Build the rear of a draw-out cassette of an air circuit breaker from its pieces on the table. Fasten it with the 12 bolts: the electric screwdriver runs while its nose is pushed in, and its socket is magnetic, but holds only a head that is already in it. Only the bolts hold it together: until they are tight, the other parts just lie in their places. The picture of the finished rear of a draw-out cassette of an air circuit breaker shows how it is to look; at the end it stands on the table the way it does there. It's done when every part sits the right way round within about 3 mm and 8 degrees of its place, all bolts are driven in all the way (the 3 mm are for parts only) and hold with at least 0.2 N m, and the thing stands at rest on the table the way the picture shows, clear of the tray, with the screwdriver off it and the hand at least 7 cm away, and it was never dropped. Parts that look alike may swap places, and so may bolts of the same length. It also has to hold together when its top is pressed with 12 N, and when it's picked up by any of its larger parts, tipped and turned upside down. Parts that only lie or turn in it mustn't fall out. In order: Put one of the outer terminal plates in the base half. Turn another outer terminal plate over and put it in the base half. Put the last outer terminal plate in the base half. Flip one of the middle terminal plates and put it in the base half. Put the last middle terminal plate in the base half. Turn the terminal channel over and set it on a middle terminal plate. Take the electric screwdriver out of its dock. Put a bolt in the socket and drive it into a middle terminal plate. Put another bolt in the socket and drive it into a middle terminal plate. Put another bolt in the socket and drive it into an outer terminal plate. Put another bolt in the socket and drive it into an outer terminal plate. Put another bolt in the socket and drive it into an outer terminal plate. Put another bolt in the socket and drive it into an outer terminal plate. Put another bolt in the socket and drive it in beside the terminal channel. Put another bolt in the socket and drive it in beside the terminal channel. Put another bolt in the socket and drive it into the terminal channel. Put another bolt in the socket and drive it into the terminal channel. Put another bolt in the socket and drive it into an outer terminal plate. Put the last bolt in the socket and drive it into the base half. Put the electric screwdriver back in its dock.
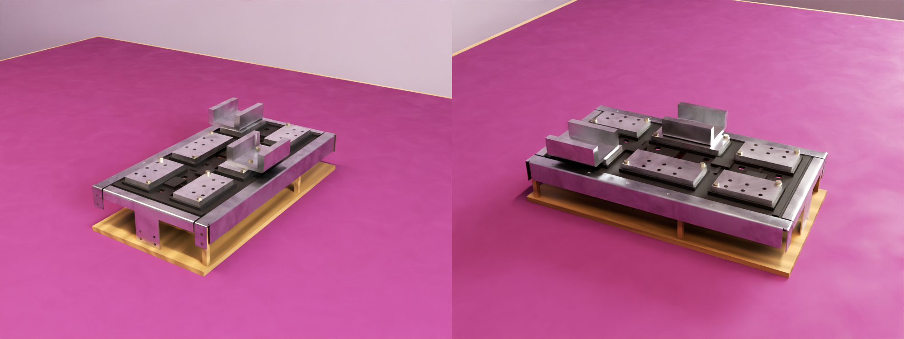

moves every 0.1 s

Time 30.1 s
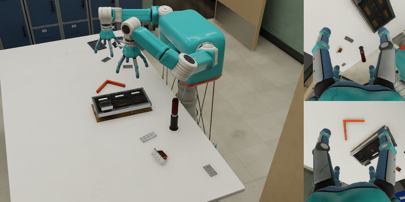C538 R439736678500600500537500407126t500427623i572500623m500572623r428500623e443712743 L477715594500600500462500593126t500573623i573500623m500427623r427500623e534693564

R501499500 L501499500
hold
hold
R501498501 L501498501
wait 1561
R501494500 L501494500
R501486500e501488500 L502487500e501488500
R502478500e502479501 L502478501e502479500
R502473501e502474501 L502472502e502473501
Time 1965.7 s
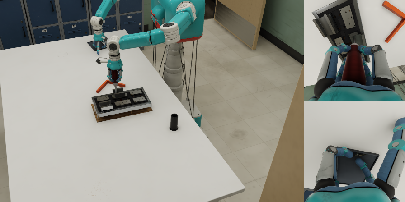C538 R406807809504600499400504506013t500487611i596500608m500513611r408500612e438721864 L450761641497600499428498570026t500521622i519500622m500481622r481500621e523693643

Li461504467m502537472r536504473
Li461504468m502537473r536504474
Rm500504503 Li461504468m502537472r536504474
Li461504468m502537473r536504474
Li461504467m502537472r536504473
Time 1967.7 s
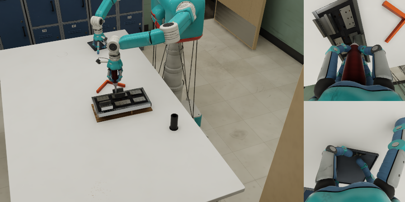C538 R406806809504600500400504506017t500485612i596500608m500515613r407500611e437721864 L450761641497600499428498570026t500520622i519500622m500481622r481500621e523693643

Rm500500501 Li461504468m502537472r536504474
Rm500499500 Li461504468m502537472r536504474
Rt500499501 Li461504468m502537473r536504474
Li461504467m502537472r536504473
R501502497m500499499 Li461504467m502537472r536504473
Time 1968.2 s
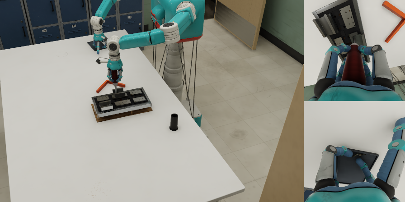C538 R406806809504600500400504506015t500486612i596500608m500514612r407500611e437721864 L450761641497600499428498570026t500520622i519500622m500481622r481500621e523693643

Rt500499501 Li461504468m502537472r536504474
R501502498 Li461504468m502537472r536504474
R501502498 Li461504468m502537473r536504474
Rt500499502 Li461504467m502537472r536504473
R501502498 Li461504467m502537472r536504473
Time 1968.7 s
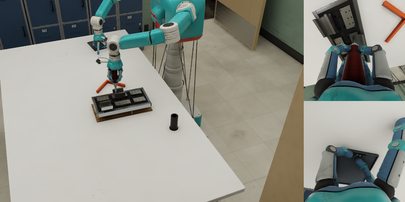C538 R406807808504600499400504506014t500486611i596500608m500513611r406500611e437721864 L450761641497600499428498570026t500520622i519500622m500481622r481500621e523693643

Li461504468m502537472r536504474
Li461504468m502537473r536504474
Li461504468m502537473r536504474
Rm500499500 Li461504467m502537472r536504473
Rt500504501m500495500 Li461504467m502537472r536504473
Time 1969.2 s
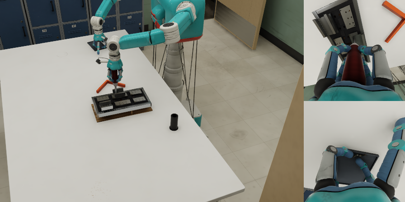C538 R407807808504600499400504506013t500487611i596500608m500513611r406500611e437721864 L450761641497600499428498570026t500520622i519500622m500481622r481500621e523693643

Li461504468m502537472r536504474
Rt500504501m500495500 Li461504468m502537473r536504474
Rt500504500m500495500 Li461504468m502537473r536504474
R501502499t500504500m500495500 Li461504467m502537472r536504474
Rt500504501m500496501 Li461504467m502537472r536504474
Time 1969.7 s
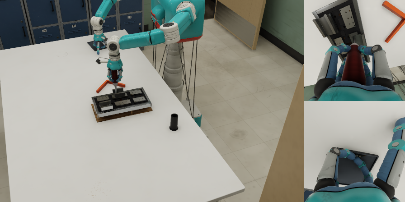C538 R407807808504600499400504506000t500494610i596500608m500506611r406500611e437721864 L450761641497600499428498570026t500520622i519500622m500481622r481500621e523693643

Rt500502498i500500501m500496497r498500498 Li461504467m502537472r536504473
Ri499500501r499500499 Li461504468m502537473r536504474
Ri498500502 Li461504468m502537473r536504474
Ri496500504r499500500 Li461504467m502537472r536504474
Ri496500503m500495497 Li461504467m502537472r536504474
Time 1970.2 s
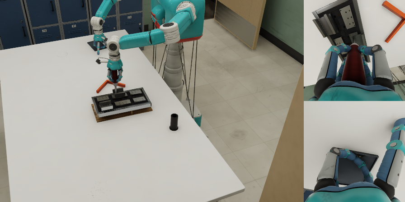C538 R407807808504600499400504506000t500494610i595500610m500506610r407500612e437721864 L450761641497600499428498570026t500520622i519500622m500481622r481500621e523693643

Rt500503498i496500503m500494496r500500499 Li461504467m502537472r536504473
Rm500493496r502500501 Li461504468m502537473r536504474
R501499499t500504498i498500502m500493495r504500503 Li461504468m502537473r536504474
R501497499t500505497i498500502m500492494r502500502 Li461504467m502537472r536504474
R500494499i497500502m500491493r503500502 Li461504467m502537472r536504474
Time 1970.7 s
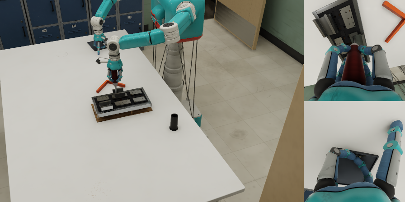C538 R407807808504600499400504506000t500494610i591500613m500506610r410500613e437721864 L450761641497600499428498570026t500520622i519500622m500481622r481500621e523693643

R500492499t500506496i499500500m500490493r503500502 Li461504467m502537472r536504474
R500492499t500506495i499500500m500489492r503500502 Li461504468m502537473r536504474
R500494500t500507495i498500501m500488491 Li461504468m502537473r536504474
Rt500508494m500488490r502500501 Li461504467m502537472r536504474
Rm500487489r502500501 Li461503467m502537472r536504474
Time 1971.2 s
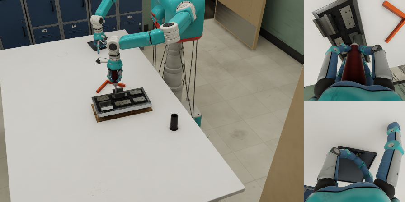C538 R407804808504600499400504506000t500495610i587500615m500506610r413500615e437719865 L450761641497600499428498570026t500520622i519500622m500481622r481500621e523693643

Rt500509493i498500502m500486488r502500501 Li461504467m502537472r536504474
Rt500509492m500485487r501500501 Li461504467m502537472r536504474
Ri498500502r501500501 Li461504467m502537472r536504474
Rt500510492i498500501m500484486r502500501 Li461504467m502537472r536504474
Rt500510491i499500500m500483485r502500501 Li461504467m502537472r536504474
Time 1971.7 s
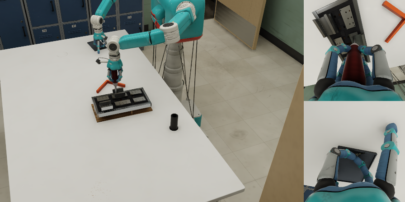C538 R407804808504600499400504506000t500495610i585500617m500506611r415500617e437720865 L450761641497600499428498570026t500520622i519500622m500481622r481500621e523693643

Rt500511490i500500499m500483484r502500501 Li461504467m502537472r536504474
Ri498500501m500482483 Li461504467m502537472r536504474
Rt500512489m500482482r502500501 Li461504467m502537472r536504474
Ri497500502m500481482 Li461504467m502537472r536504474
Rm500480481r502500502 Li461504467m502537472r536504474
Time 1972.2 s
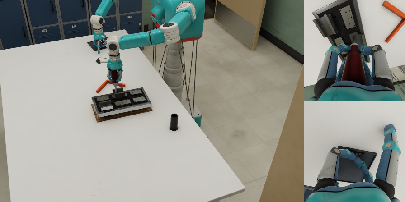C538 R407804808504600499400504506000t500495610i582500618m500506611r418500618e437720865 L450761641497600499428498570026t500520622i519500622m500481622r481500621e523693643

Rt500513488i498500501m500480480 Li461504467m502537472r536504474
Rt500513487i498500501m500479479r502500501 Li461504467m502537472r536504474
Rt500514487i498500501m500479478r502500501 Li461504467m502537472r536504474
Rt500514486i498500501 Li461504467m502537472r536504474
Ri498500501m500478477r503500501 Li461504467m502537472r536504474
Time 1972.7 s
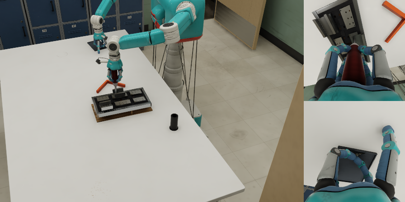C538 R407804808504600500400504506000t500495610i580500620m500505610r419500619e437720865 L450761641497600499428498570026t500520622i519500622m500481622r481500621e523693643

Rt500515485i498500501m500477475r503500502 Li461504467m502537472r536504474
Rt500514487m500479479 Li461504467m502537472r536504474
Rt500512490m500482483r502500501 Li461504467m502537472r536504474
Rt500509492i502500499m500485487r501500500 Li461504467m502537472r536504474
Rt500507495i504500498m500488491r498500499 Li461504467m502537472r536504474
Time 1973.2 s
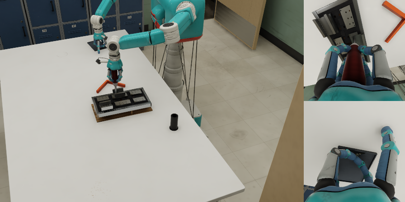C538 R407804808504600500400504506000t500495610i578500620m500505610r420500620e437719865 L450761641497600499428498570026t500520622i519500622m500481622r481500621e523693643

Rt500504497i506500497m500492494r496500498 Li461504467m502537472r536504474
Rt500502499i507500496m500495497r494500497 Li461504467m502537472r536504474
Rt500502498i507500496r494500496 Li461504467m502537472r536504474
Ri506500496r495500496 Li461504467m502537472r536504474
Rr496500497 Li461503467m502537472r536504474
